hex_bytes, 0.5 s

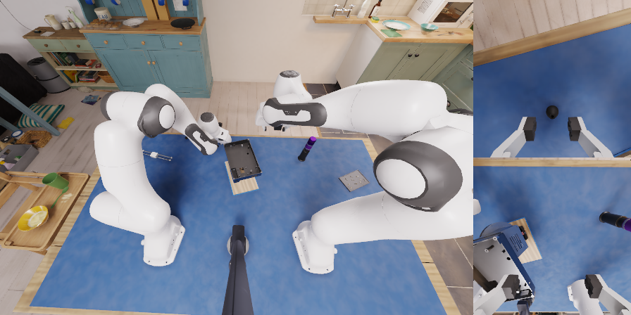R 187 609 575, 0 100 0, 100 0 -3, 80. L -129 860 693, 6 97 21, 96 0 -29, 38. Camera 901, 0 83 55, 100 0 0

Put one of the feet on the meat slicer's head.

8008008008008008000007F480082680A80F818854
